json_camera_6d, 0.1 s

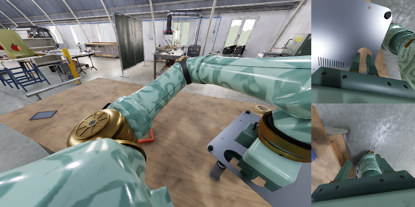R 431 446 -74, 0 83 55, -33 52 -79, 72. L 208 149 231, 13 77 62, -81 45 -39, 19. Base. Head 69 33. Camera 556, 0 -83 -55
{"right": {"position": [0.431, 0.446, -0.074], "rotation": [0.945, 0.183, -0.272, -0.328, 0.522, -0.787], "gripper": 0.072}, "left": {"position": [0.208, 0.149, 0.231], "rotation": [0.578, 0.451, -0.680, -0.805, 0.449, -0.387], "gripper": 0.019}, "base": [0.000, 0.000, 0.000], "head": [1.206, 0.583]}

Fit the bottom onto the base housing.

{"right": {"position": [0.431, 0.445, -0.074], "rotation": [0.945, 0.182, -0.273, -0.328, 0.522, -0.787], "gripper": 0.072}, "left": {"position": [0.207, 0.147, 0.230], "rotation": [0.578, 0.450, -0.681, -0.803, 0.462, -0.376], "gripper": 0.040}, "base": [-0.006, 0.004, 0.024], "head": [1.205, 0.583]}
